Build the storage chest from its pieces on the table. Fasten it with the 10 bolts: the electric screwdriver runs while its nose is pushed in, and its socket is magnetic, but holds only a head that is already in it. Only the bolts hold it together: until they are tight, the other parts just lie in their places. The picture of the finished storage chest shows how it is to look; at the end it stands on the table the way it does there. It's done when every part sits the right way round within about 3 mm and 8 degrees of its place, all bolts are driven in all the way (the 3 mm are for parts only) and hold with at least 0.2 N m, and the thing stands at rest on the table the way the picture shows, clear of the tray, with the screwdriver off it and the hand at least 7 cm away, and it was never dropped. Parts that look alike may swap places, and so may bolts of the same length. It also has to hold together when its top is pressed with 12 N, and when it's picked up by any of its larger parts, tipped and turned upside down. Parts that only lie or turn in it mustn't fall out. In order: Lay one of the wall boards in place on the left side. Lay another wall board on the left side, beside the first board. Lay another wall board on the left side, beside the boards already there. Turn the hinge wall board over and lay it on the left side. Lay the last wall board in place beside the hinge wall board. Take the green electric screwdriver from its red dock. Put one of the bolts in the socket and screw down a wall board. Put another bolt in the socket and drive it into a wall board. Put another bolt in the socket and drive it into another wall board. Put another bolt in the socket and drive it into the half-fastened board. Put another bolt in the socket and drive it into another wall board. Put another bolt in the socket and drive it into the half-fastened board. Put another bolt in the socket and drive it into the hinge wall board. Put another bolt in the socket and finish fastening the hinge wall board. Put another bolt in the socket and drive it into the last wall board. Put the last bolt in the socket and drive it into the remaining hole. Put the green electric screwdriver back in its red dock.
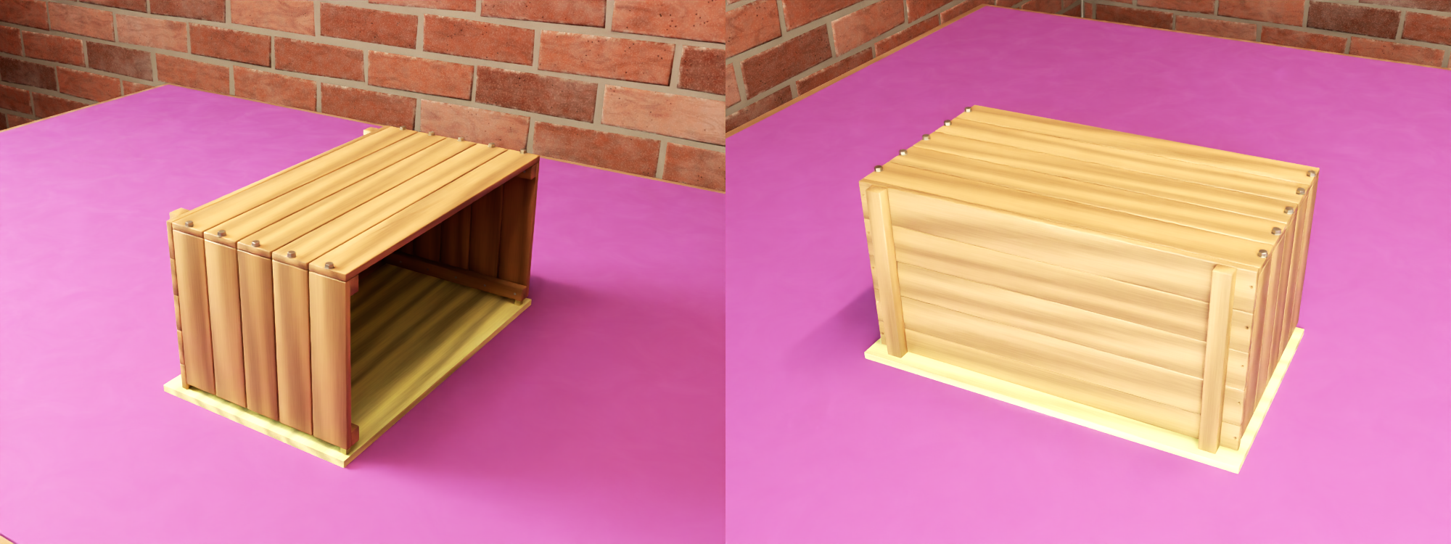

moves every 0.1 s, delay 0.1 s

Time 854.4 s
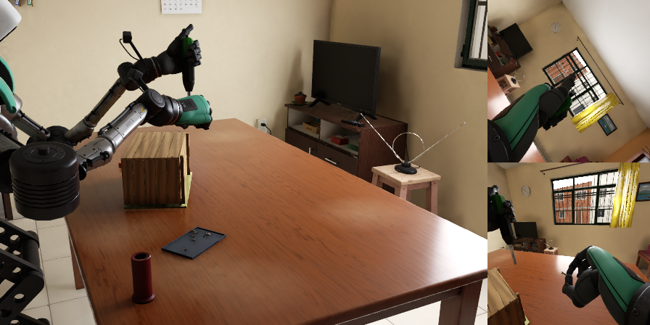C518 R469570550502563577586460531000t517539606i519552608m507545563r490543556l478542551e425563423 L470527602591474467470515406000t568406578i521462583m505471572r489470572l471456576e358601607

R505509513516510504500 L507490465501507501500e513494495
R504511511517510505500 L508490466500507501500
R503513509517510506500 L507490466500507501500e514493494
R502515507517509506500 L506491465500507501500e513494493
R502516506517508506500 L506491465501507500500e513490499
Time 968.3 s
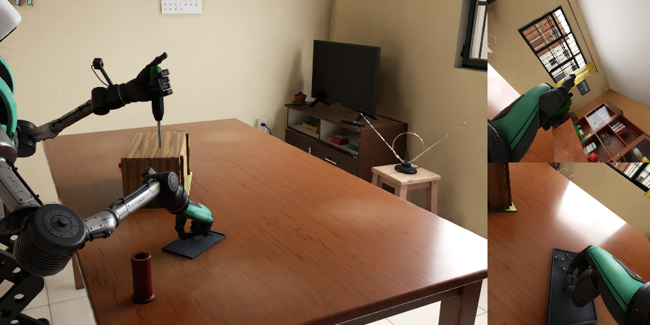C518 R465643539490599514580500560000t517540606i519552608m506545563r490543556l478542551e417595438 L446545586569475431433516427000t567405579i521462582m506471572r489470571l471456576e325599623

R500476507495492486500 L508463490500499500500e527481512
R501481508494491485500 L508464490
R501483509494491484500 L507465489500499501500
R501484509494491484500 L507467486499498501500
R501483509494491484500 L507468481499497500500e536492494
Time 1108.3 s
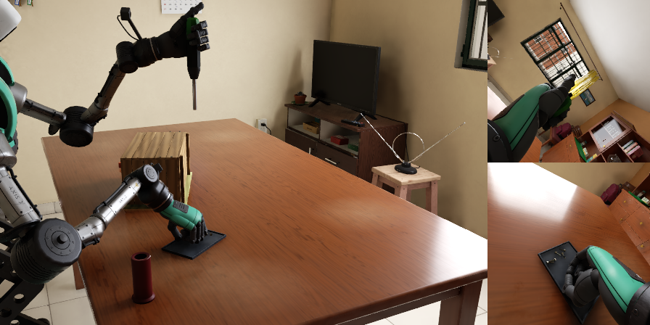C518 R463646538500598518600500498000t517540606i519553608m507543574r490541566l479539560e410606449 L477513562580477444446515417000t568406579i521463582m506472571r489471571l471456576e376586606

Rt501502498m500500497r500500497l500500497
Rt501504498i501496498
Rm500500497r500500497
Rm500500497r500500497l501501498
Rm500500497l501501498
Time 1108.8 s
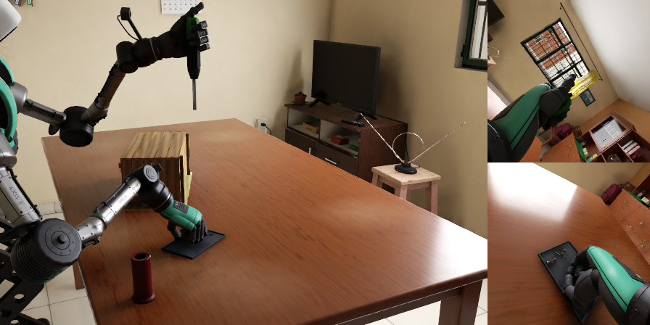C518 R463646538500598518600501498000t518539606i519552608m507543571r490540563l479539557e410606449 L477513562580477444446515417000t568406579i521463582m506472571r489471571l471456576e376586606

Rm500500497r500500497l501501498
Rm500500497l500500498
Rm500500497r500501497l500500498
Rm500500497l500500498
Rr500501498l500501498
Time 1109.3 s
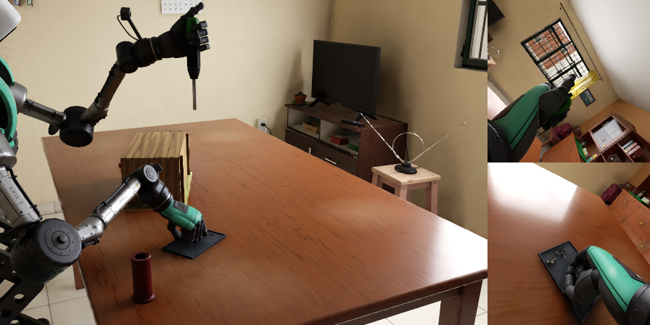C518 R463646538500598518600501498000t518539606i520552608m507543566r490541559l479540554e410606449 L477513562580477444446515417000t568406579i521463582m506472571r489471571l471456576e376586606

Rm500501498r500501498
Rl500501499
Rr499501499
Rm500501499r499501499 L500499498
R499498500 L500499496500499501500
R499491501 L499499493
R499483501499499499500 L498498491500499500500e503499496
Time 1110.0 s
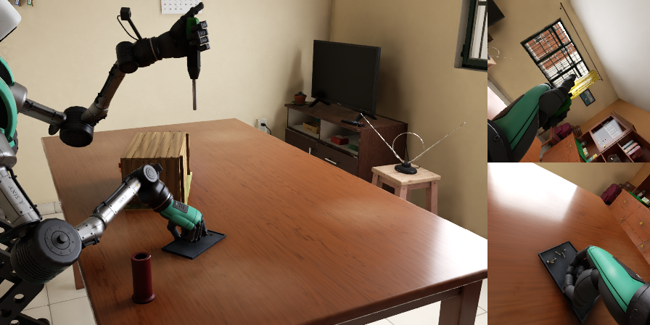C518 R463646538500598518600501498000t518540606i520552608m507545563r490543556l478542551e410606449 L477513561580477444446515417000t568406579i521463582m506472571r489471571l471456576e376586605

R500476503496496495500 L498499489500498500500
R501475505493492492500 L498499488
R502478507491490490500 L498500486501498501500
R502484508490488489500 L498499484501498501500
R501486508490488488500 L497499482501498501500
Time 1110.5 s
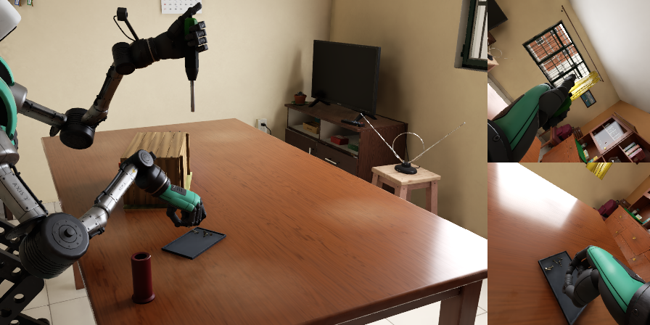C518 R464636540508599510599491508000t518540606i520552608m507545563r490543556l478542551e414603451 L476513556581477447449515415000t568406579i521463582m506472571r489471571l471456576e378586601

R500486507490488488500 L496499481500497500500e507500488
R500486506490488488500 L496499480500497500500
R501486506490487488500 L497499480500497500500
R502486507491487488500 L497499480
R501486507491488488500e509490500 L497499480501498501500e506496488
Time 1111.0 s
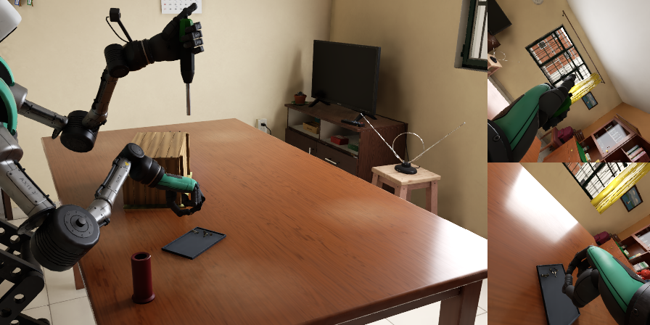C518 R466629543529596496591474533000t518540606i520552608m507545563r490543556l478542551e418600452 L475513546584477451453515413000t567406579i521463582m506472571r489471571l471456576e382587593

R501485508490488488500i500496497 L497498480501497501500e508490494
R501485508490488488500 L497498481e509486498
R501487507490488488500 L498503481500497501500e508486500
R501488506490488488500 L499505482500497501500e508485500
R501487506490487488500 L498506482500497501500e507485501
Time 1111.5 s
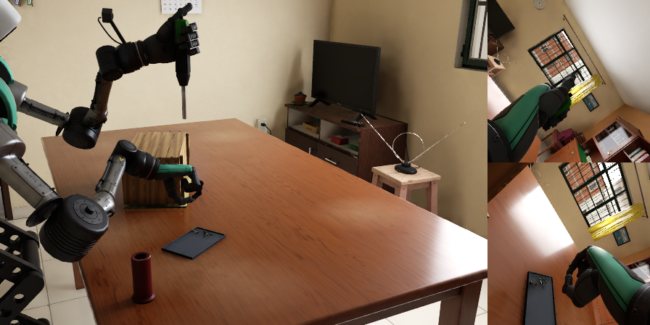C518 R467621547550586488574464556000t518540606i519552608m507545563r490543556l478542551e423596453 L474514536586477454457515411000t567406579i521463582m506472571r489471571l471456576e385583590

R501487506490487488500t500504498 L498508483501497501500e507487501
R502486506491488488500 L498510484501497501500e506487500
R502487505490488488500 L498513485501497501500e506488500
R501486505490488488500 L498513487e505488500
R500487505490488488500 L498514488500498501500e505489500
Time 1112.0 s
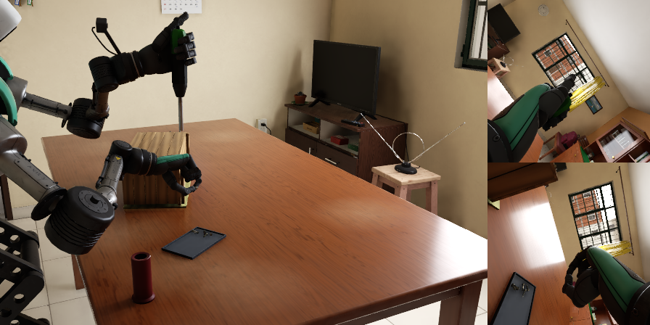C518 R469614550570570487551463577000t518540606i519552608m507545563r490543556l478542551e426591451 L473519528589477459462515409000t567406579i521463582m506472571r489471571l471456576e389576590

R501486506490488488500 L498513489500497501500e505487499
R502488507490487488500 L498514489501497501500e505487498
R503488506490487488500 L499515490501498501500e504487498
R502488505490488488500 L500516491500498501500e504488498
R503487505491488488500 L500515492500498501500e505487497
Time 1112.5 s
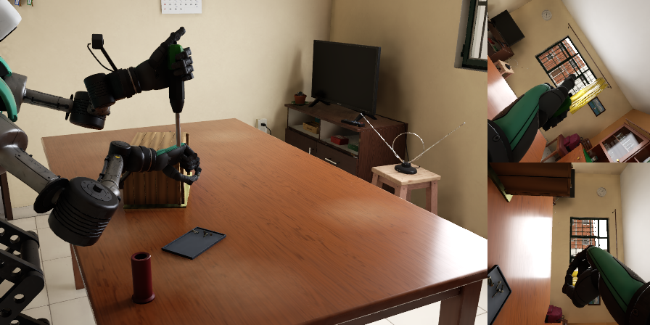C518 R471607553586551493525470592000t518540606i519552608m507545563r490543556l478542551e429586449 L472528522590477463466515407000t567406579i521463582m506472571r489471571l471456576e391570589

R503488506490488489500 L499514493501498501500e504489497
R503486506490488488500 L498511494501498501500
R502486506490488488500 L498509496
R501487506490487488500 L498508496500499501500
R502487506490488489500 L499505497e501500496
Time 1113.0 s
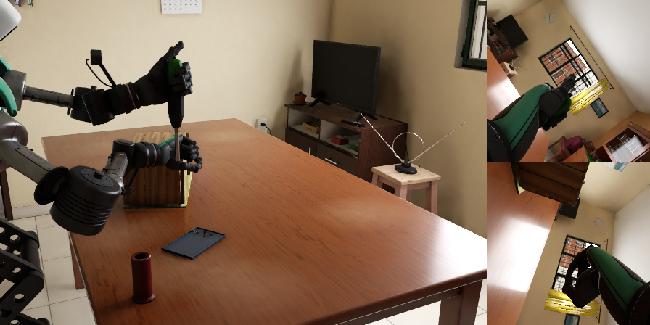C518 R472599557595531505499485599000t518540606i519552608m507545563r490543556l478542551e431579446 L472535519591478466469515406000t567406579i521463582m506472571r489471571l471456576e392567588

R502488504492489490500 L499504497500499501500
R502491503494492492500 L499502498
R501494501496495496500 L499501498
hold
R500499500
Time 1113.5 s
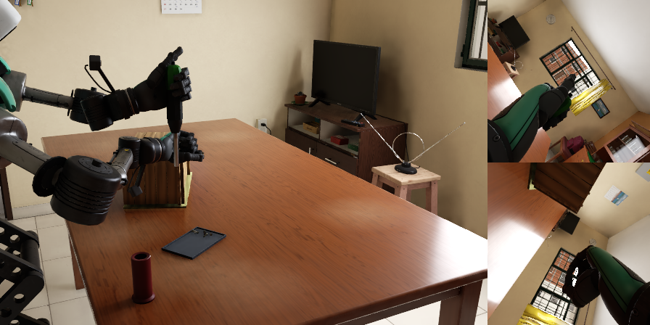C518 R474594559597517518482500598000t518540606i519552608m507545563r490543556l478542551e433574443 L472537518592478467470515406000t567406579i521463582m506472571r489471571l471456576e392568586

hold
hold
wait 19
Ri501495497
hold
hold
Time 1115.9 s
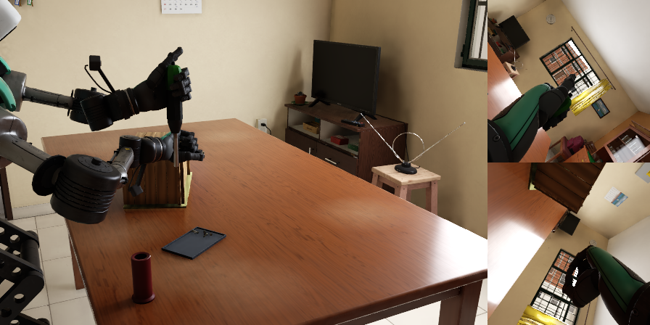C518 R474594559597518518481500598000t518540606i519552608m507545563r490543556l478542551e433573443 L472537518592478467470515406000t567406579i521463582m506472571r489471571l471456576e392568586

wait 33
L499495502498500499500
R499500500501500499500 L499488506495500498500
R500500500t499504498 L498479510491500496500e499506500
R500500499502500500500 L497471514487501494500e497516496
L498469519485501492500e493527491
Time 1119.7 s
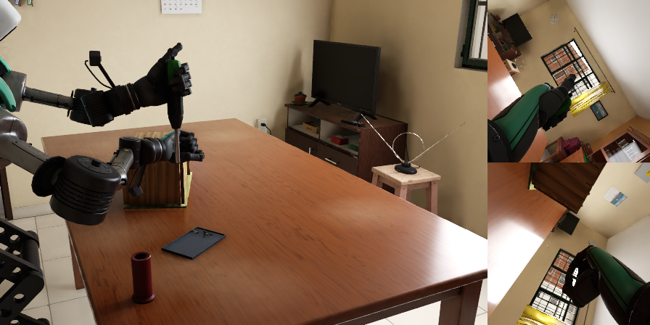C518 R474594559597517518481499598000t517540606i519552608m507545563r490543556l478542551e433574443 L471533520591472469471509405000t567406579i521463582m506472571r489471571l471456576e392569586

L501471525484502491500e488536485
R499499500501500500500t501504498 L506479530483503490500e481546477
R499500500 L511488534484504490500e474553464
R500500500502500499500 L515499538490504493500e474544473
R500500499 L517507539498505496500
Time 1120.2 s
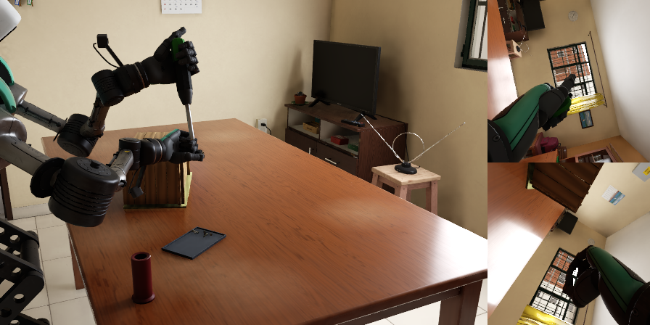C518 R474594559597517519481497598000t517540606i519552608m507545563r490543556l478542551e432575442 L474520534583450476465487407000t567406579i521463582m506472571r489471570l471456576e385589576

L514509532506507500500
L510508523512507504500e495498541
L506506514516506506500
L505506509518505507500
L505508507518505507500
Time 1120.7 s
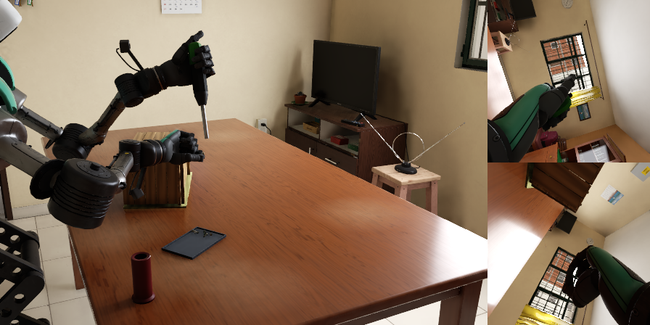C518 R474594559597516519481496598000t517540606i519552608m507545563r490543556l478542551e432575442 L480524548581455462456497410000t567406579i521463582m506472571r489471570l471456576e379594587

L505510507517505508500
L503516506514504506500
L501522504509502504500e489502515
L500523501
L499516499502501501500
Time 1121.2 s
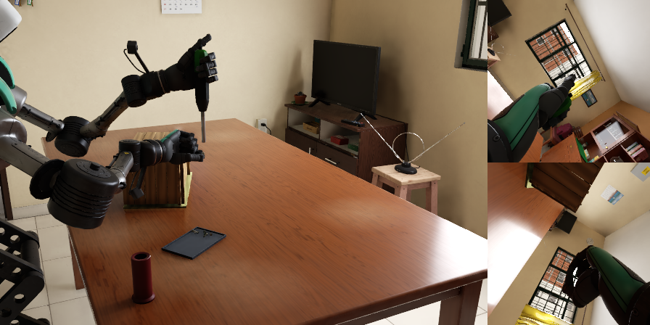C518 R474594559597516519481496598000t517540606i519552608m507545563r490543556l478542551e432575442 L482533551581475447449514415000t567406579i521463582m506472571r489471570l471456576e375592599

L499509499e496503502
R500498500
L499499500
hold
hold
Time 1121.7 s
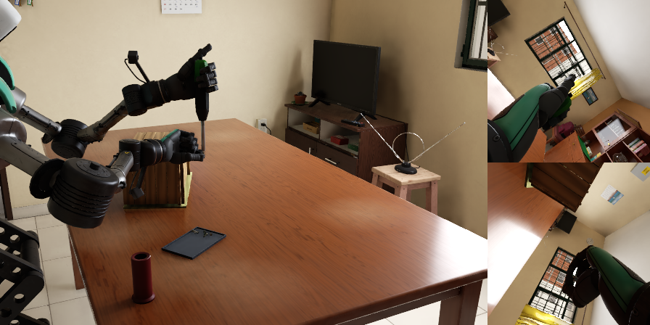C518 R474594559597516519481496598000t517540606i519552608m507545563r490543556l478542551e432575442 L482538551581476446448515416000t567406579i521463582m506472571r489471570l471456576e372594600

hold
hold
hold
hold
hold
hold
hold
hold
hold
hold
Rt501504499
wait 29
L500499500500498500500
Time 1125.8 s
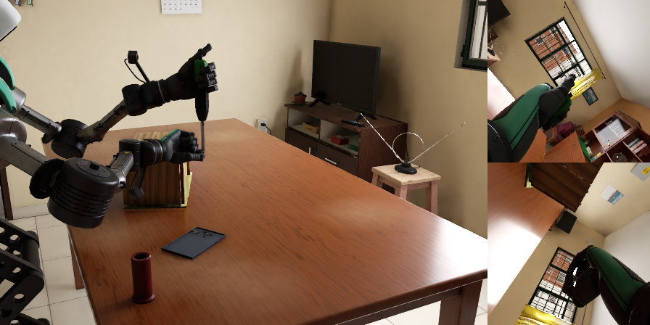C518 R474594559597516519481496598000t517540606i519552608m507545563r490543556l478542551e432575442 L482538551581476446448515416000t567406579i521463582m506472571r489471570l471456576e372594600

L500499501500494500500e504500494
L501498502500489501500
L502497502501484501500
L503497503501482501500
L503499503500484500500
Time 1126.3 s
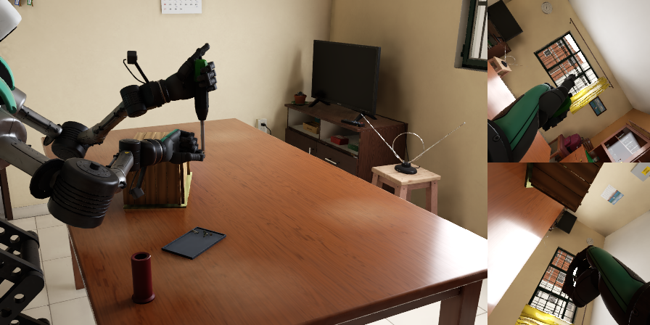C518 R474594559597516519481496598000t517540606i519552608m507545563r490543556l478542551e432575442 L483537552589476461464515408000t567406579i521463582m506472571r489471570l471456576e375595595

L503501503500488500500
R499500500
L500499500500497501500
Le502498501
hold
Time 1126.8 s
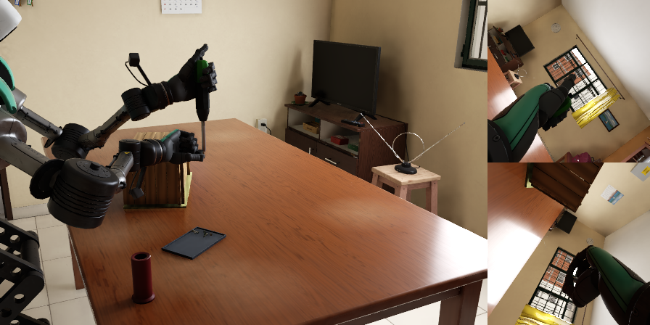C518 R474594559597516519481496598000t517540606i519552608m507545563r490543556l478542551e432575442 L484538554594476475478515404000t567406579i521463582m506472571r489471570l471456576e377595588

Rt502503498
hold
hold
hold
Rt500504498
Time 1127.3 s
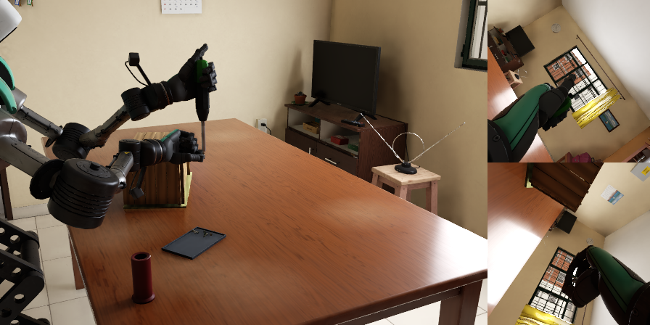C518 R474594559597516519481496598000t518539606i519552608m507545563r490543556l478542551e432575442 L484538554594476475478515404000t567406579i521463582m506472571r489471570l471456576e378594588

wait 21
Rt499504498
hold
hold
hold
hold
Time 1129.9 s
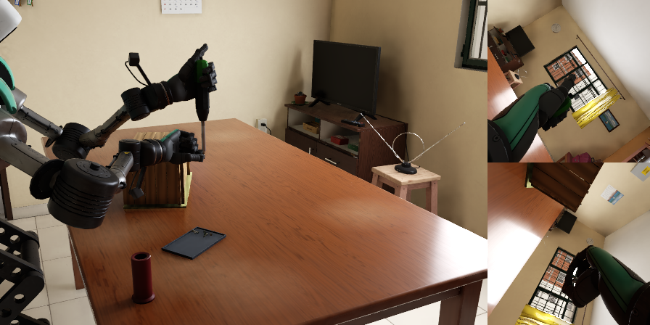C518 R474594559597516519481496598000t517539606i519552608m507545563r490543556l478542551e432575442 L485538554594476475478515404000t567406579i521463582m506472571r489471570l471456576e378594588

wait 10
L499499500
L499501500500501501500
L498503499
L499503500500499500500
L500501501500497500500
L500499501500495501500
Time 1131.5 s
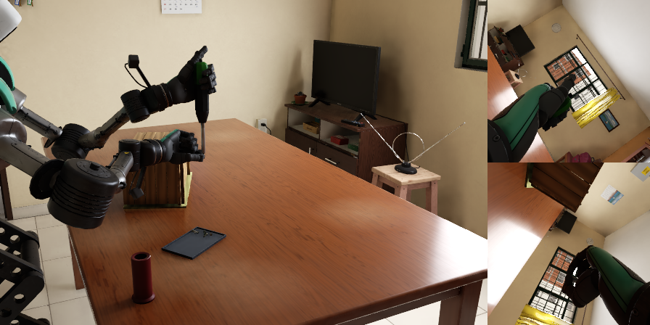C518 R474594559597516519481496598000t517539606i519552608m507545563r490543556l478542551e432575442 L484539554594476475478515403000t567406579i521463582m506472571r489471570l471456576e377595589

L499499500500494501500
L498499499501497500500
L498499497500503501500
L499499497500507501500
L500499497500510501500
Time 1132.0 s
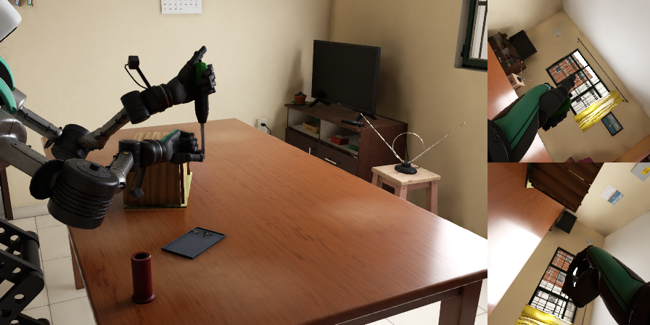C518 R474594559597516519481496598000t517539606i519552608m507545563r490543556l478542551e432575442 L484539554594476477480515403000t567406579i521463582m505472571r489471570l471456576e378595587

L500499498500510501500
L500499499499508501500e496499511
L499499500499503500500
L498500501500497500500
L498500500500494500500
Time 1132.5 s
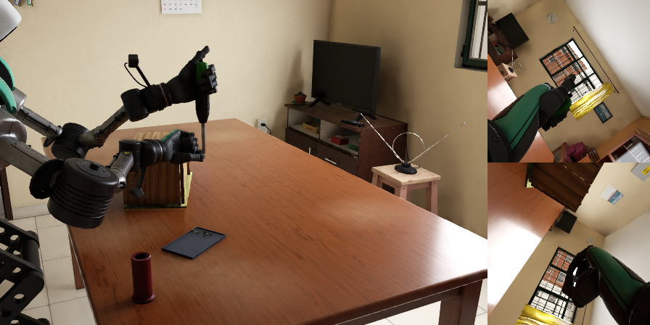C518 R474594559597516519481496598000t517539606i519552608m507545563r490543556l478542551e432575442 L484539553591476467469515406000t567406579i521463582m505472571r489471570l471456576e376595592

L499500499500494501500
L500500499500496501500
L501499500
L500498501
L500496500
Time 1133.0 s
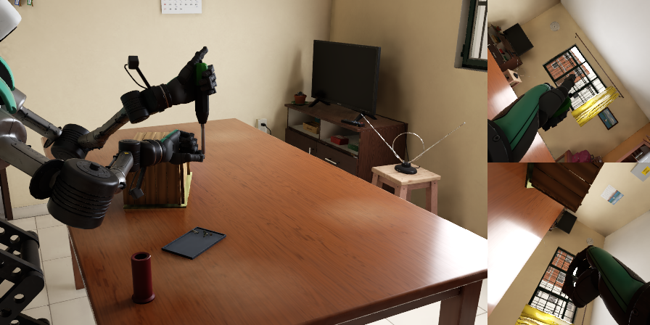C518 R474594559597516519481496598000t517539606i519552608m507545563r490543556l478542551e432575442 L484539553593477473476516404000t567406579i521463582m505472571r489471570l471456576e377595589

L499495500
L499496499
hold
Rt501504498
hold
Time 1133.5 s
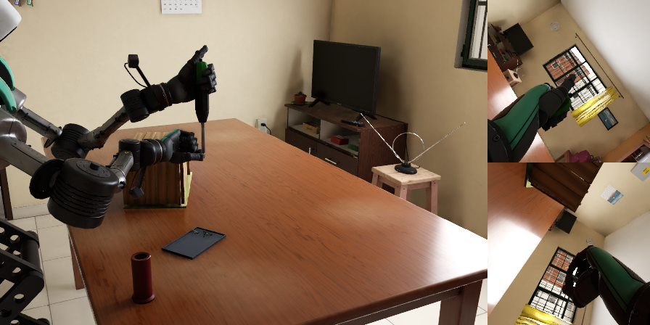C518 R474594559597516519481496598000t516539606i519552608m507545563r490543556l478542551e432575442 L484539553593476473476515404000t567406579i521463582m505472571r489471570l471456576e377595589

hold
hold
hold
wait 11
Rt501503499i501497498
Rt500501499i500499499
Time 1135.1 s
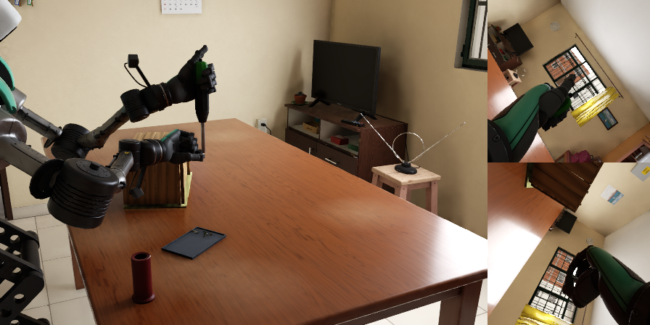C518 R474594559597516519481496598000t517539606i519552608m507545563r490543556l478542551e432575442 L484539553593476473476515404000t567406579i521463582m505472571r489471570l471456576e377595589

Rt500499500i500501500
Rt500498500
Rt500498500i500502500
Rt500497500i499503500
hold
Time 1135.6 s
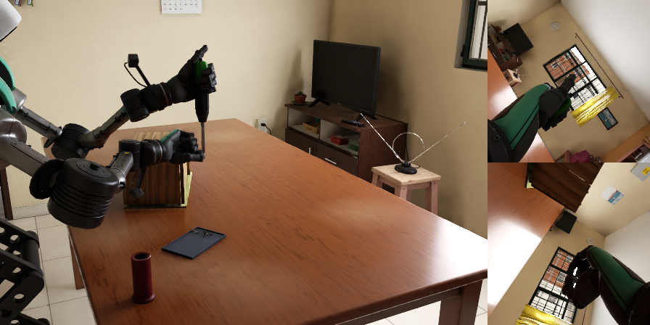C518 R474594559597516519481496598000t516537606i519554608m507545563r490543556l478542551e432575442 L484538553593476473476515404000t567406579i521463582m505472571r489471570l471456576e377595589

Rt500498500
R499500499t501500500i500503500m500499504r500498502l500499502 L500498500
R493501498t501501500m500499506r500498506l500499503 L500492500
R486502497501501502500r500500505l500499503 L499484501
R482501499502504506500m499500506r500500503l501499505 L494475503500502500500e505491506
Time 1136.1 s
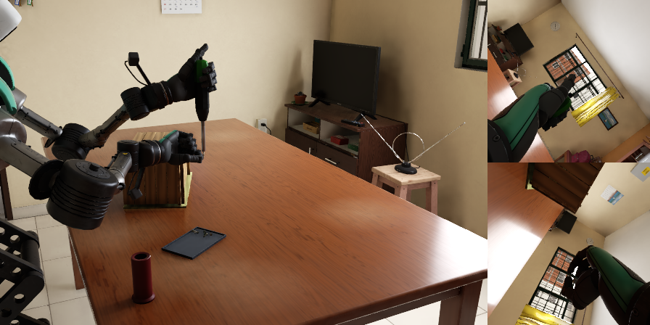C518 R472594558597516519481496598000t517536606i519558608m507544567r490541560l478541554e432575441 L484537553593476473476515404000t567406579i521463582m505472571r489471570l471456576e377595588

R482501501502507511500m499500506r500500502l501499504 L489469507500504501500
R485501503502508515500m500500502r500500502l501499504 L483464513500506501500
R488501504502509517500m500500502r500500502 L477461518501508501500e497491525
R491499505503509517500m500500502r500500502e507500517 L471463520501509500500
R491499506503509517500m500500502r500500502l500500501 L467468521501510500500e488492534
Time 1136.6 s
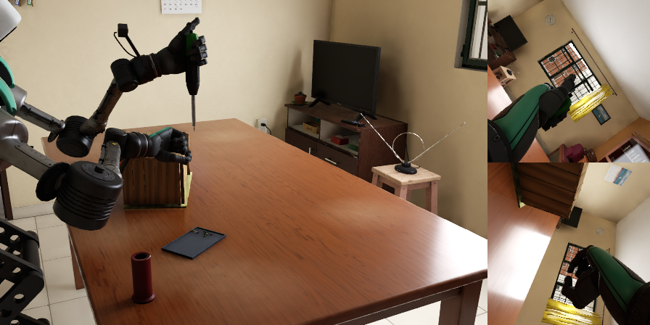C518 R465596559592538508496489599000t517536606i519558608m506544572r490541564l479539559e432578446 L476520559590477464467515407000t567406579i521463582m505472571r489471570l471456576e378591595

R491499505503509517500 L463477525500510501500
R492500504503510517500r500499501 L460485529500510501500e470499540
R492501504503510518500r500499501 L460498530501510501500
R492500504503509518500 L461508528501510500500e452507539
R493500504503509517500 L465520526500510500500
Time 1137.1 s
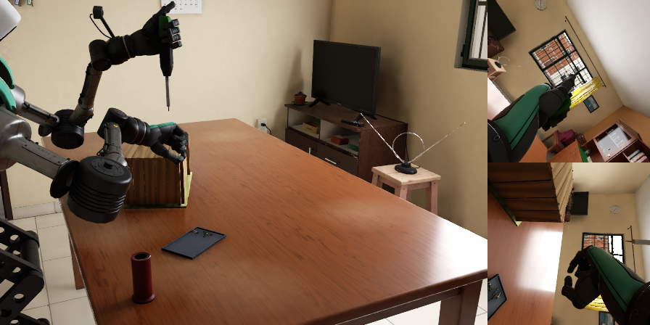C518 R460597561576564497517485598000t517536606i519558608m506544574r490540566l478539560e435578455 L457513572583477449451515414000t567406579i521463582m505472571r489471570l471456576e366590613

R494500504503509517500 L469528523500510500500e436509530
R494500504503510517500 L474536520501510501500
R493500504503509517500 L478541516501510501500
R493501504503509517500 L481543514500510500500e440506507
R494501503503509517500 L484542512500509500500
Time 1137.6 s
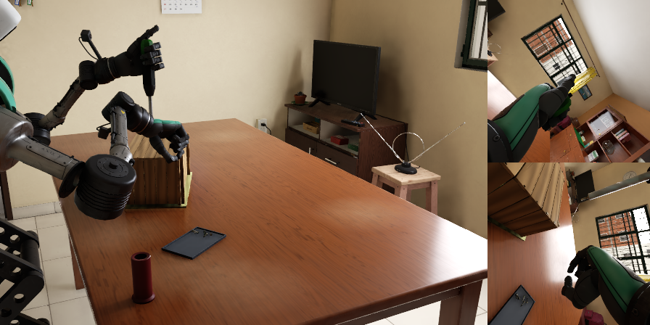C518 R456599563552585490536489592000t517536606i519558608m506544574r490540566l478539560e435580462 L442530582573477435437515424000t567406579i521463582m505472571r489471570l471456576e334595626

R494502503503509517500 L489539509501506501500
R495502504503509516500 L493534506501504501500
R496502503502508514500 L497527503
R496502502502507512500 L500519501
R498501500501504507500 L501509500
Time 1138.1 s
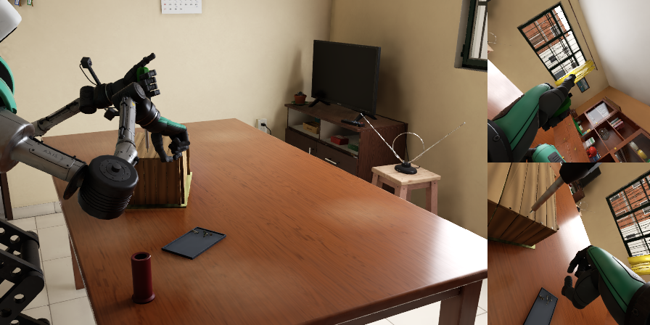C518 R452600564525596488552497585000t517536606i519558608m506544574r490540566l478539560e434582469 L437548585567477430431515429000t567406579i521463582m505472571r489471570l471456576e315598623

L501503499
hold
hold
hold
hold
hold
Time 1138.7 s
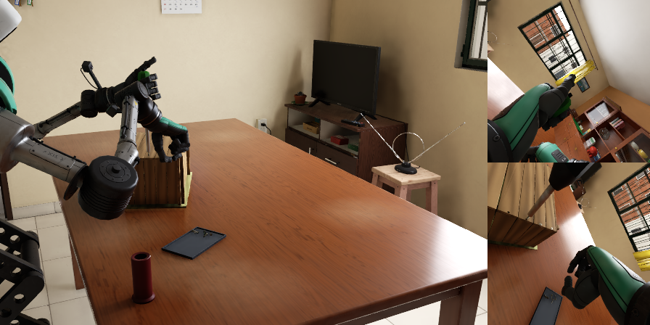C518 R452601564520597488554499584000t517536606i519558608m506544574r490540566l478539560e434583469 L437549585567477429431515429000t567406579i521463582m505472571r489471570l471456576e315600622

hold
hold
hold
hold
hold
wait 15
